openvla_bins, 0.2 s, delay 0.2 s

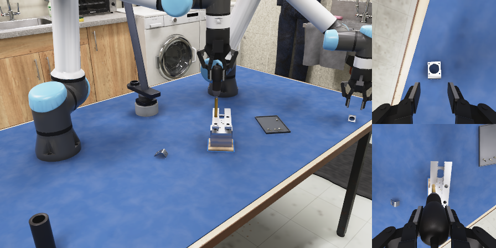R 103 -168 1114, 2 90 44, 100 1 -6, 35. L 679 -84 1346, 1 90 44, -88 -20 43, 44. Camera 592, -1 -90 -44

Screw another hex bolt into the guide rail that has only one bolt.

128 128 128 128 128 128 74 128 128 128 128 128 128 131
